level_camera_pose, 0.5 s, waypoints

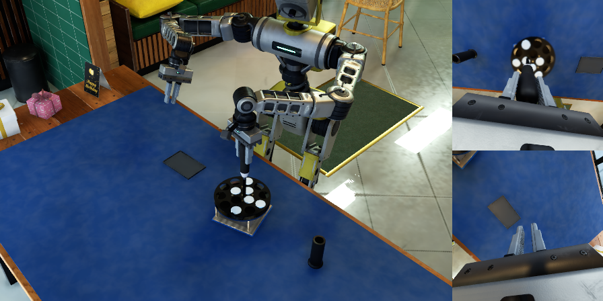R -211 994 1498, -24 91 -35, -86 -37 -36, 16. L 46 994 1180, 0 100 0, -58 0 81, 35. Base. Camera 1280, -1 64 77, 100 1 0
R447749624476591465414463464016 L512749545500600500442500581035 B500500500

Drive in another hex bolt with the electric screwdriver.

L511749544500600500442500581025
